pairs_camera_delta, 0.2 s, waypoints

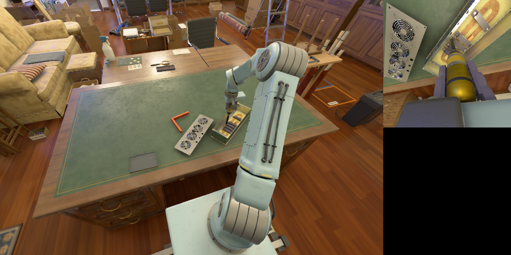R 206 -114 877, 0 64 77, 97 -18 14, 33. Base. Camera 1524, 0 -65 -76

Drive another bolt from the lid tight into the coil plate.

position x=+2 y=+2 z=+4 rotation rx=+0.0 ry=+0.2 rz=-0.2 grip=-33 | base forward=+0 left=+0 turn_left=+0.0
